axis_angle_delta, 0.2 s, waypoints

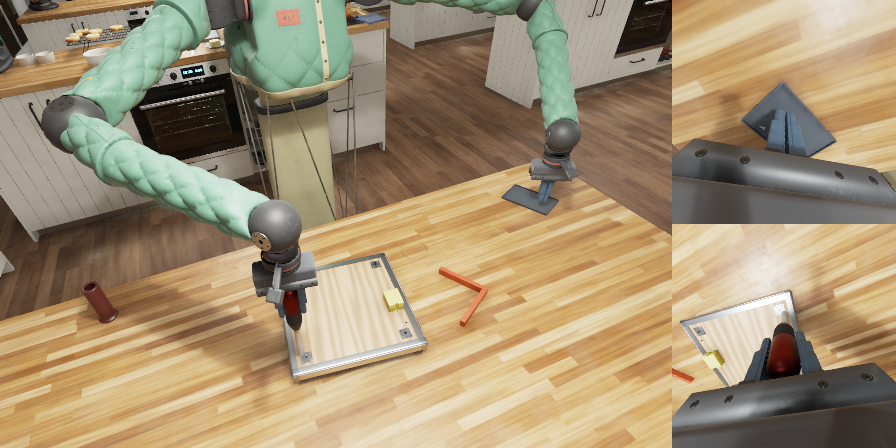R 863 -290 193, 0 0 -100, -17 -99 0, 32. L 643 568 44, -1 0 -100, -52 -86 0, 2. Base. Camera 1390 -357 821, -74 24 -63, 36 93 -7

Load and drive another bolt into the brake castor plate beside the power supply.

right position: 0.0 -0.1 -0.4; rotation: 0.94 -0.05 -0.35 0.2; gripper: 0.0
left position: 0.0 0.0 0.0; gripper: 0.0
base: 0.0 0.0 0.0
